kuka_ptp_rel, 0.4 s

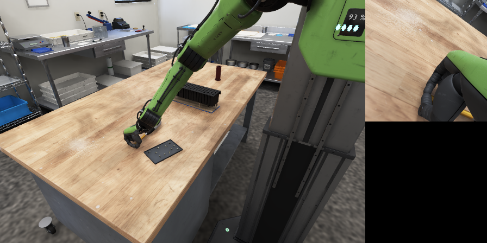R joints -35 45 58 -31 118, 87 -645 0, 5 -3 -100, -4 -100 3, 0, tips 18 39 106, 19 52 108, 6 44 64, -10 42 57. Torso joints 852. Base. Camera 580 -59 606, -71 -45 -54, -53 85 0

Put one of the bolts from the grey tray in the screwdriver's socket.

PTP_REL {A1 0.21, A2 -0.06, A3 -1.56, A4 2.31, A5 1.64}
